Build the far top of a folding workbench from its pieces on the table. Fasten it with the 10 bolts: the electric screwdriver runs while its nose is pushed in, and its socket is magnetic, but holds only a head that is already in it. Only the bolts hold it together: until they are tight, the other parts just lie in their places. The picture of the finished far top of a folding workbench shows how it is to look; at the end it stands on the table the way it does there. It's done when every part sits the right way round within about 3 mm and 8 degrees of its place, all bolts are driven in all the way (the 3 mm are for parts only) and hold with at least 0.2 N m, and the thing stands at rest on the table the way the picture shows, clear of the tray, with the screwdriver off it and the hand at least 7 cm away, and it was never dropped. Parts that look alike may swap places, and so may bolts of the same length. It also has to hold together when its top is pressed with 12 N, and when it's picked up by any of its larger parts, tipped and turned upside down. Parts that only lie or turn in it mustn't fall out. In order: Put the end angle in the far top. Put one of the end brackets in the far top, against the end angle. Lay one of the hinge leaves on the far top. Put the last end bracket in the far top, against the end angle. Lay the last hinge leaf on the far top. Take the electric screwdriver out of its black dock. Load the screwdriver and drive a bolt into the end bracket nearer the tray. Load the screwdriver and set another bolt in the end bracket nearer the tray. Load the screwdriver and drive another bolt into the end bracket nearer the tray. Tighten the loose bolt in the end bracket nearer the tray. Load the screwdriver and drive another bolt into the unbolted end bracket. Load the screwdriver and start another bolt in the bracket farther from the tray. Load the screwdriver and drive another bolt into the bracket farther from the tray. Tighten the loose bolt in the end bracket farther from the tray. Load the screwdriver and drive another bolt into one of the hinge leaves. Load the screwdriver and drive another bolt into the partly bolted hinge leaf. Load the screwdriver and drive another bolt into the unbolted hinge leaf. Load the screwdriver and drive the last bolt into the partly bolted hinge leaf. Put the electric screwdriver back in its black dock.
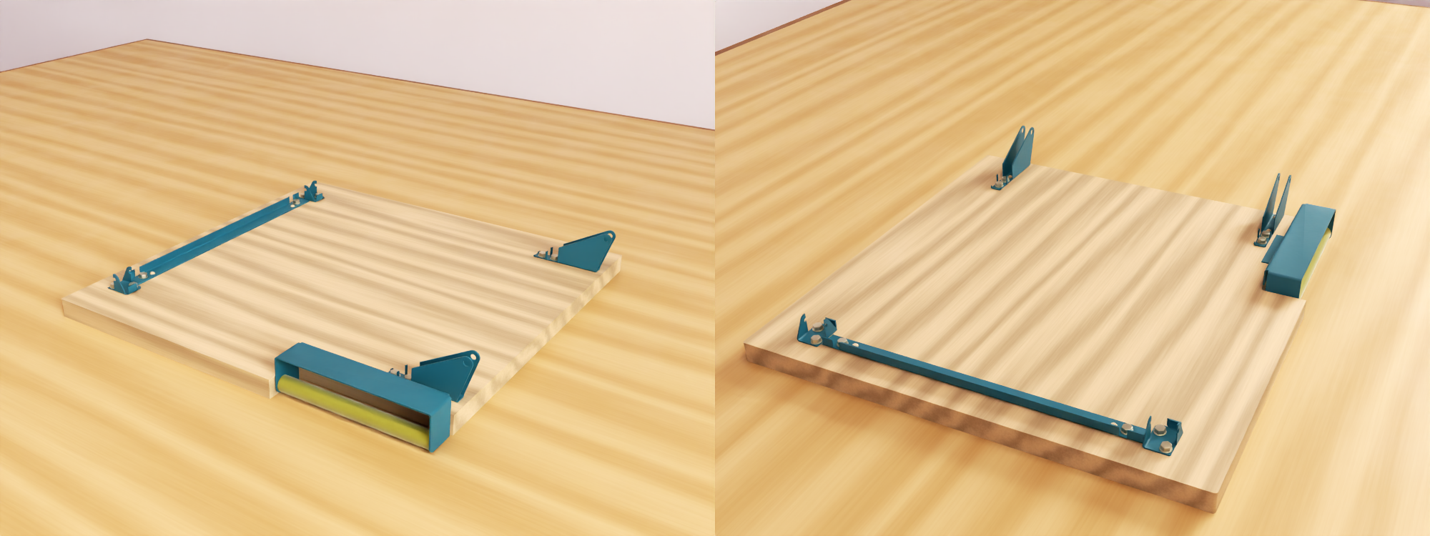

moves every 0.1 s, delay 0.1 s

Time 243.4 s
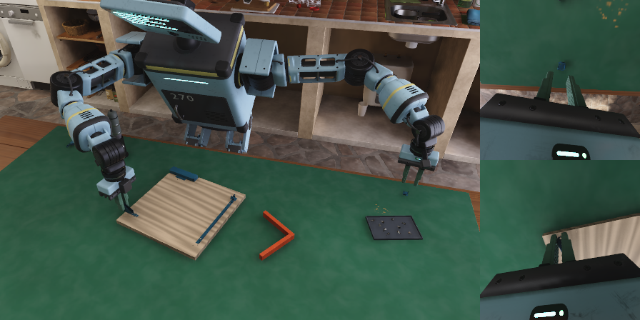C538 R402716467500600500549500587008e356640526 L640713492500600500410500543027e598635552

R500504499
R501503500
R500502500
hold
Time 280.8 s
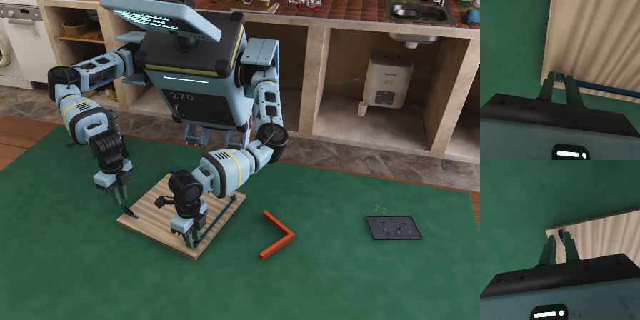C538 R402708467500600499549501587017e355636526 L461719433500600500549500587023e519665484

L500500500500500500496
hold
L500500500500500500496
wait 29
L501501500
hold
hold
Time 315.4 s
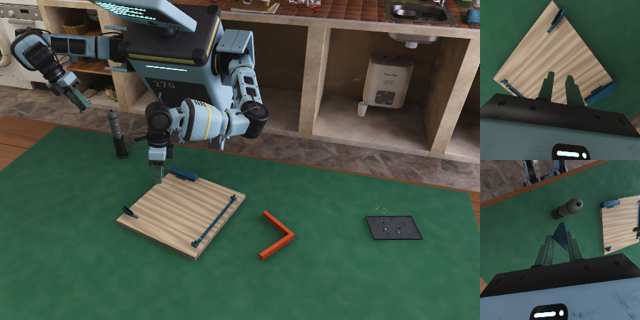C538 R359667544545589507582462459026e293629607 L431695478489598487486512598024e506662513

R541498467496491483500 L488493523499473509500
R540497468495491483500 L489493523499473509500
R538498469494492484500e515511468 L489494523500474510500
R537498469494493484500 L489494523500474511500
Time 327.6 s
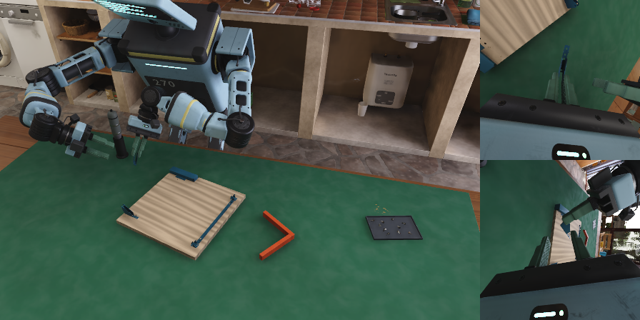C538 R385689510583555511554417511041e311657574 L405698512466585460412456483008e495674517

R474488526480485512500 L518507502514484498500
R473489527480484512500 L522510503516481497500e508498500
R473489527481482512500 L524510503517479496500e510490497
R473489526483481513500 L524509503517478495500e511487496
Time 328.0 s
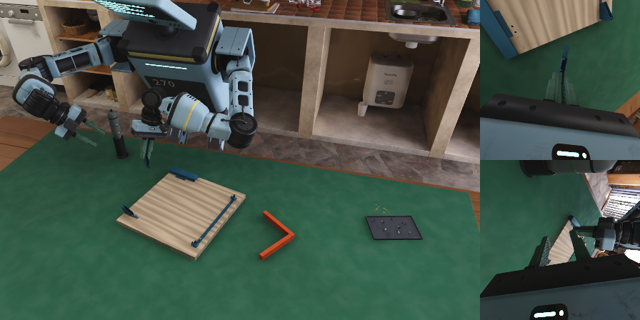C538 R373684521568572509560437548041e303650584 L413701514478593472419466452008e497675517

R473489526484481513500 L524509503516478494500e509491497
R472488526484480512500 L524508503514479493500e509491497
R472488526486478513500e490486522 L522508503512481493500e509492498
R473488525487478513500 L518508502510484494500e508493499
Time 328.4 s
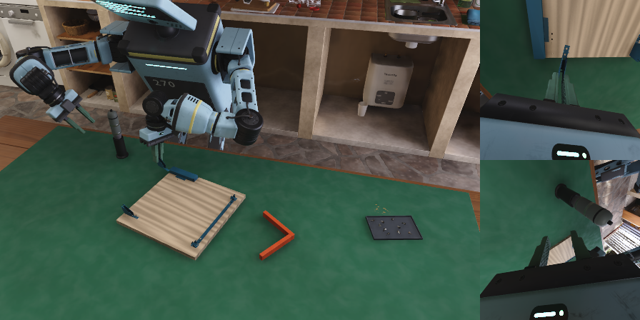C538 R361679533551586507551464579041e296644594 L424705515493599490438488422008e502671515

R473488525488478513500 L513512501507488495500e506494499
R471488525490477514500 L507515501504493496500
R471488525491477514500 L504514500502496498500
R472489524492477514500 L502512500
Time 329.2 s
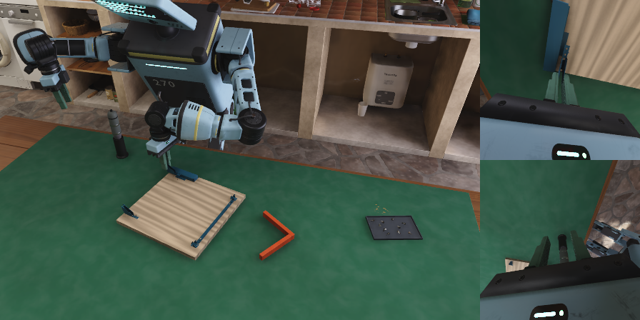C538 R337668554509600501491499600041e291637613 L429713516500600499452499412008e505671516

R487493512499489507500
R492495508500493504500
R496497504500496502500
R499499501
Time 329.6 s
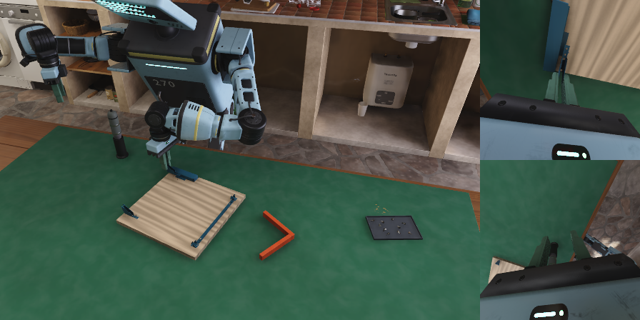C538 R332665559500600500477500597041e290637618 L429713516500600499452499412008e505671516

hold
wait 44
L500501500
L499502499
L498504499
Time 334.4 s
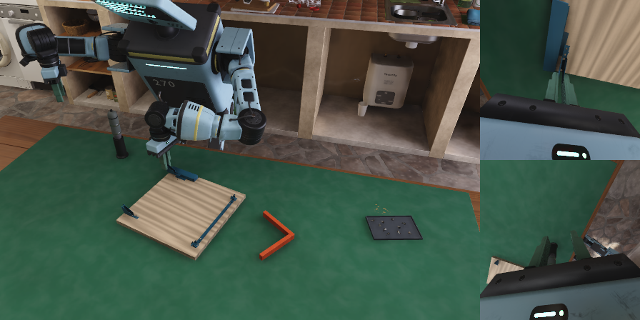C538 R332665559500600500476500597041e290636618 L429713516500600499452499412008e505671516

L498505499
L498506498
L498505498501501500500
L499504499
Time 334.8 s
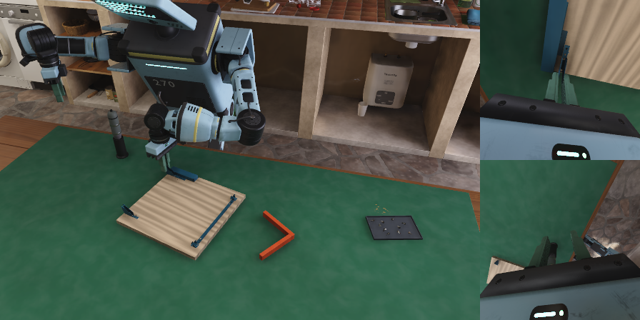C538 R332665559500600500476500597041e290636618 L428715515500600499452500412008e505672516

L500504499
hold
L500501500
hold
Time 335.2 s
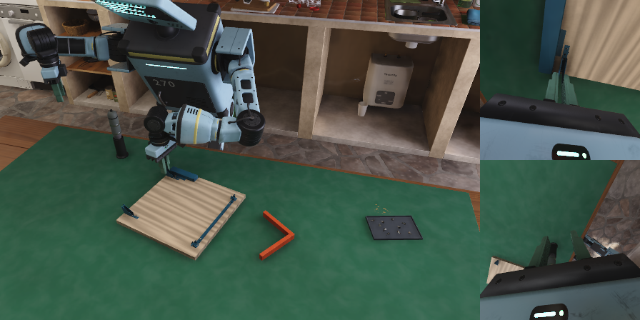C538 R332665559500600500476500597041e290636618 L428717515500600500451500413008e504672516

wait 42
L500501500
hold
hold
hold
hold
L500501500
hold
hold
hold
hold
hold
hold
hold
Le498511504
hold
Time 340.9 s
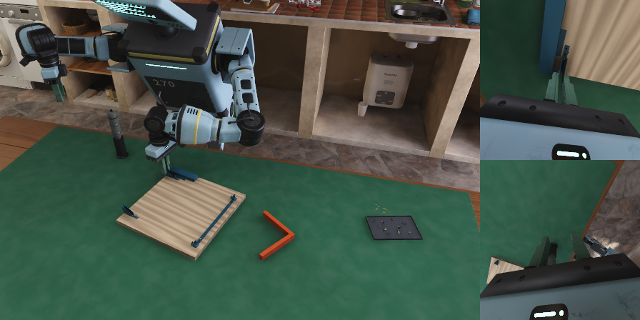C538 R332665559500600500476500597041e290636618 L428717515500600500451500413008e504672516

hold
hold
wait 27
L500500500500500500515
L500500500500500500509
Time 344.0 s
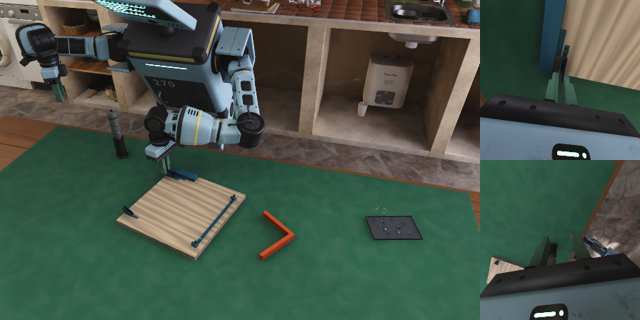C538 R332665559500600500476500597041e290636618 L428717515500600500451500413010e504675517

hold
hold
hold
L501496500
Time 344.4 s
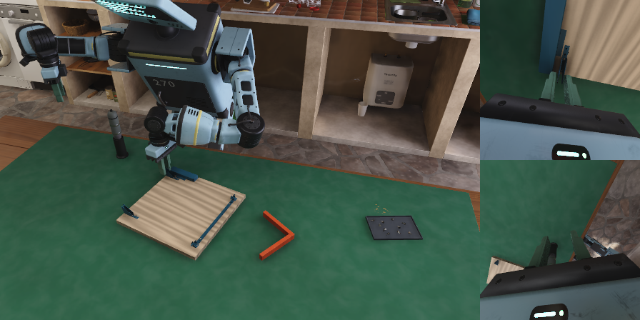C538 R332665559500600500476500597041e290636618 L428717515500600500451500413017e504675517

L501491501
L501484500
L501478499e499484495
L500480499e500481494
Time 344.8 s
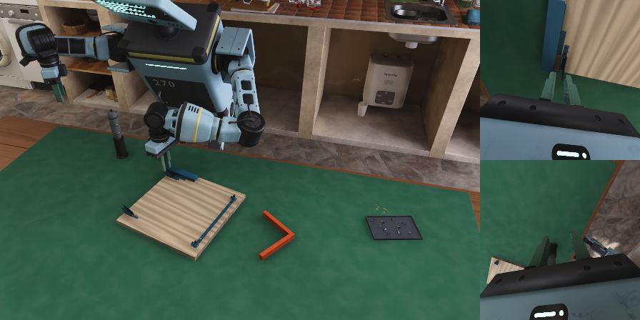C538 R332665559500600500476500597041e290636618 L429712515500600500451500413017e504674517

L500487500
L500495500e500492497
hold
hold
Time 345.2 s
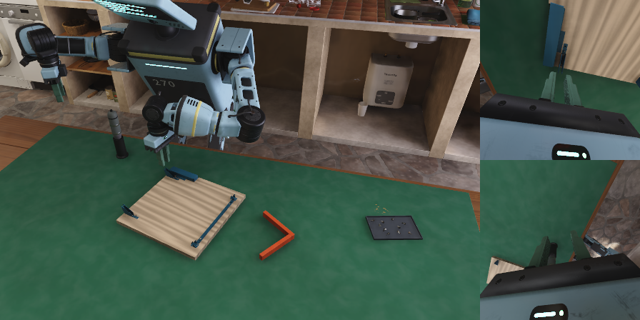C538 R332665559500600500476500597041e290636618 L428707515500600500451500413017e504667515

hold
L500500500
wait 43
R500500500500500500531
R500497500
R499492500
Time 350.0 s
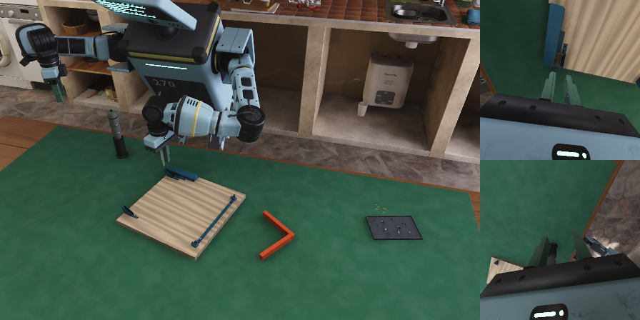C538 R332665559500600500476500597050e290636618 L428707514500600500451500413017e504667515

R503490499500501500500
R510492498500502500500e502492492
R520497495500504500500
R531502493500507500500 L500500500
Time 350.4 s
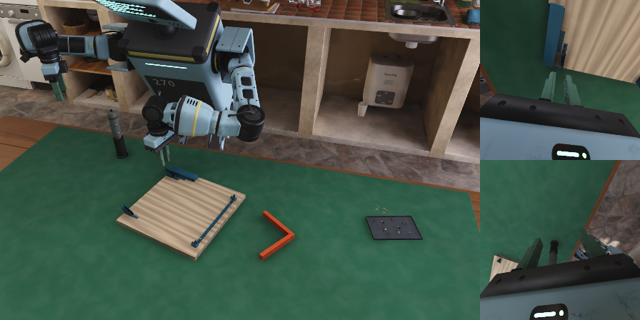C538 R336661558500600500479500598072e291633614 L428707514500600500451500413017e504666515

R540506492500509500500
R547508492500510500500e512491464
R550509492500511500500
R550507491500511500500
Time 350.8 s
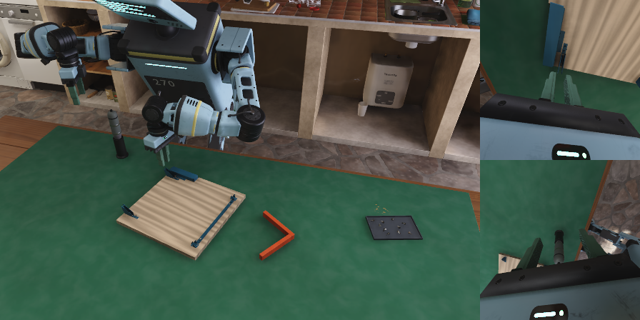C538 R353664555499600500492500600072e294631602 L428707515501600500451500413017e504667515

R546506491500510499500
R540506492500508499500e521491467
R531506493500507500500
R523505494500505500500
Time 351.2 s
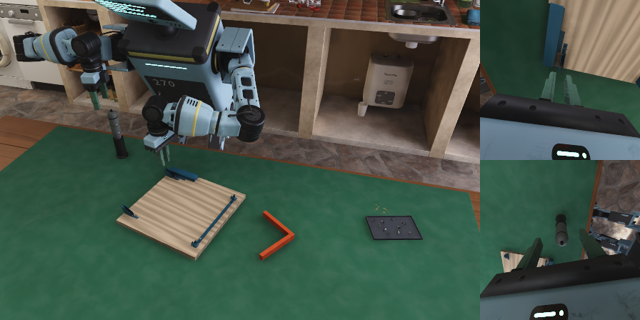C538 R372667551499600500506500600072e303627585 L428707514500600500451500413017e504667515

R514505497500503499500
R505505499
R501504500
hold
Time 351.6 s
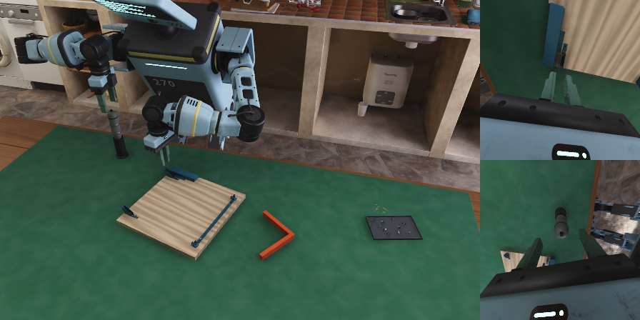C538 R377669550500600501511499599072e308627579 L428707515500600500451500413017e504667515

hold
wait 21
R500503499
R499507499
R499513500
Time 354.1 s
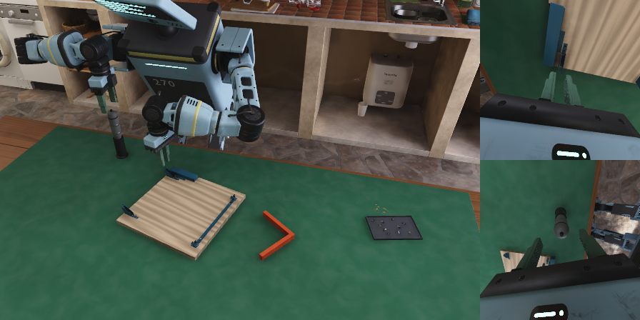C538 R378670550500600500511500599072e308627579 L428707515500600500451500413017e504667515

R500519501500500500484
R500526501
R500530502
R500529502e497512501
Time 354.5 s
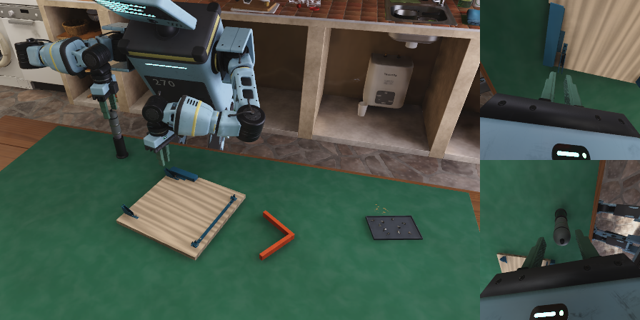C538 R377678550500600500510500599056e307632579 L428707515500600500451500413017e504667515

R500525501499500500500
R500519501
R501514500
R501509500
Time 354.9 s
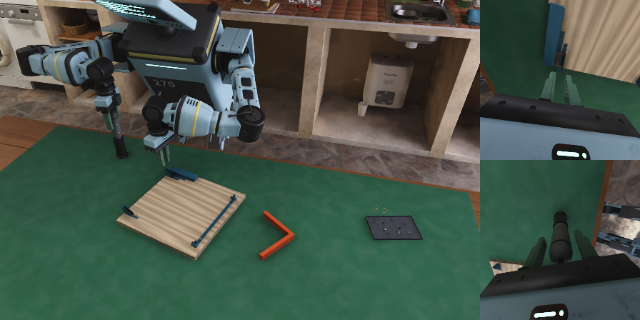C538 R377689550500600500511500599056e306637579 L428707515500600500451500413017e504667515

R500505500
hold
hold
R500500500500500500460
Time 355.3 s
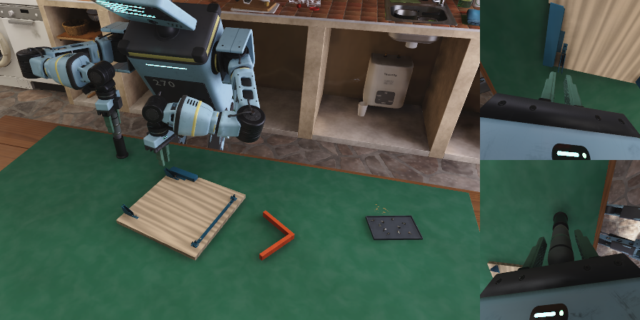C538 R377692550500600500511500599056e306639579 L428707515500600500451500413017e504667515

R500500500500500500460
R500500500500500500460
R500500500500500500460
R500500499500500500490
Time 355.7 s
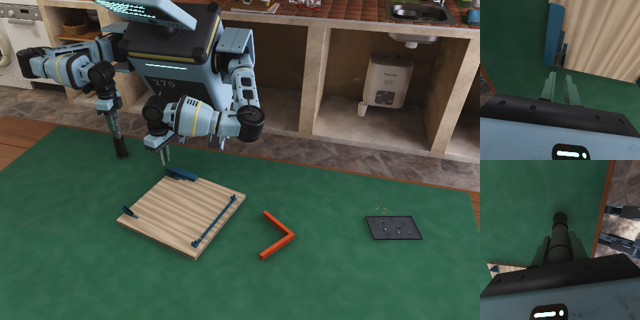C538 R378692551500600500511500599035e306639579 L428707515500600500451500413017e504667515

R500500499500500500490
R500500499500500500490
R500497499
R500492499
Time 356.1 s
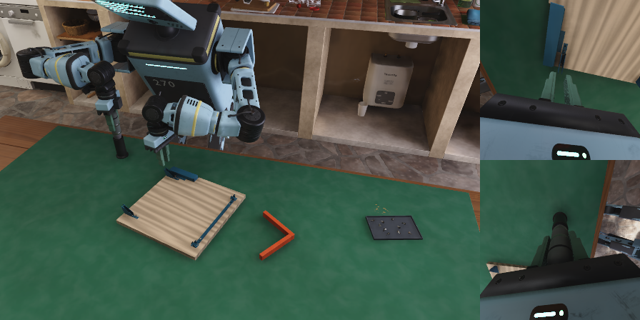C538 R378692550500600501511499599035e306639579 L428707515500600500451500413017e504667515

R500485499
R500478500
R500471500
R500467500
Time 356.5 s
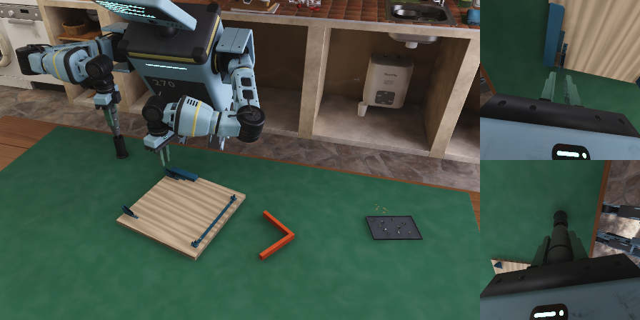C538 R377683550500600500511500599035e306634579 L428707515500600500451500413017e504667515

R500468500e502481502
R500471500
R500476500
R501482500
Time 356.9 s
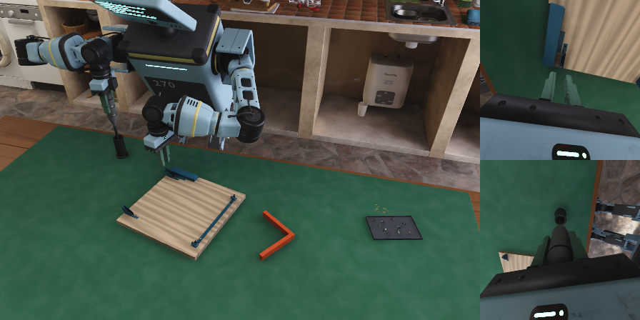C538 R377671550500600500510500599035e307629580 L428707514500600500451500413017e504668514

R501488500
R501493500
hold
hold
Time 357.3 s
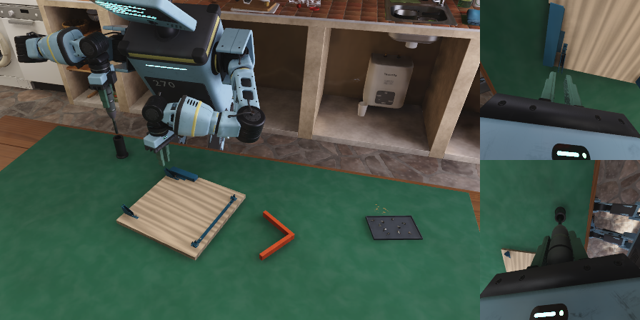C538 R378667550500600500511500599035e308626579 L428707515500600500451500413017e504667514

hold
R500499500
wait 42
B500502500
B501505500
B502509500
B503512500
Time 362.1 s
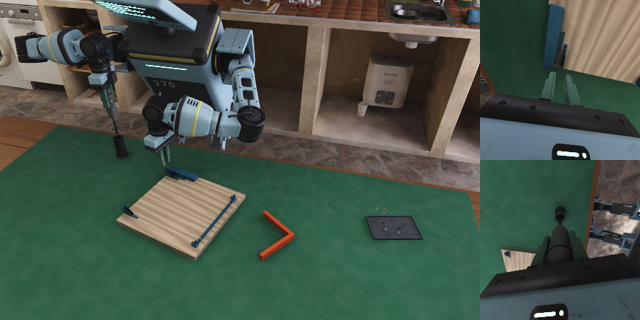C538 R378667550500600500511500599035e309626579 L429707514501600500451500413017e505667514

B503515500
B504518500
B505521500
B505524501
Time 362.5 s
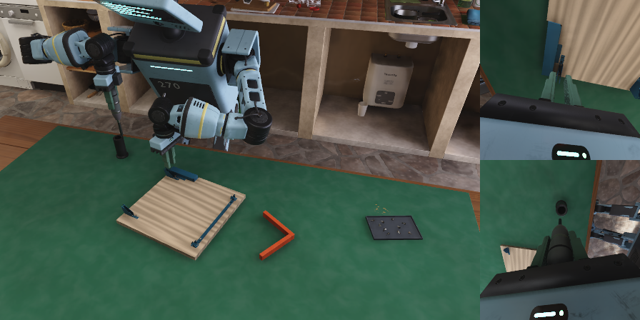C538 R384667547500600500511500599035e315626576 L435707511501600500451500413017e511667511

B505526501
B506528500
B507531500
B507533500
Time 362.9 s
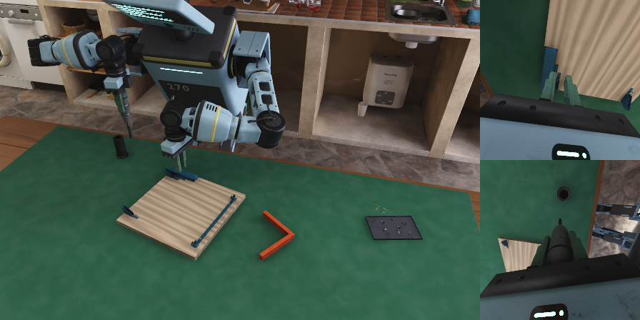C538 R395667541500600500510500599035e325626570 L446707506500600500451500413017e521667505

B507534500
B507535501
B508537501
B508538500
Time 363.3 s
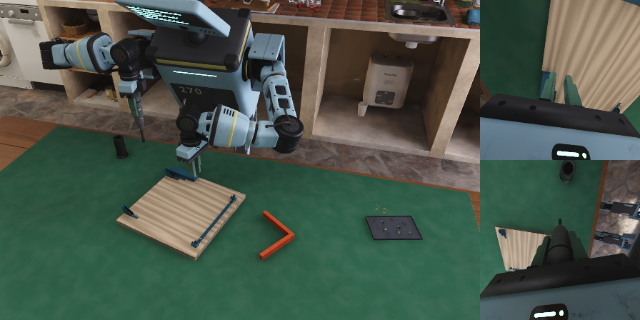C538 R409667534500600500510500599035e339626563 L459707498500600500451500413017e535667498

B508538500
B508538501
B508538501
B508538500
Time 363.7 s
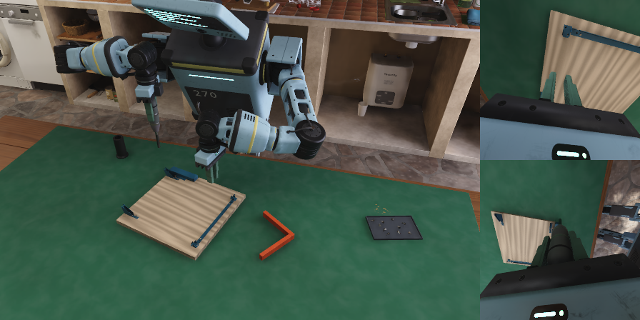C538 R424667525500600500510500599035e354626554 L475707490500600500451500413017e550667490

B508537500
B508536500
B508535500
B507534500
